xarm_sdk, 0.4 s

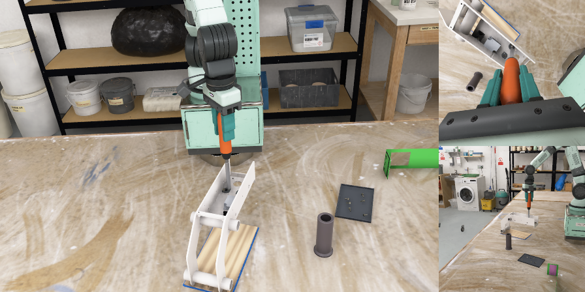R 377 25 1064, 0 0 -100, -84 -54 0, 29. Camera 1247 88 1579, -84 -8 -54, -4 100 -8
arm.set_servo_cartesian([377.1, 24.6, 1063.5, 179.9, 0.0, -57.3])
arm.set_gripper_position(262)

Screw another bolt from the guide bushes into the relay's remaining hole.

arm.set_servo_cartesian([377.2, 25.4, 1063.5, 180.3, 0.3, -32.4])
arm.set_gripper_position(0)
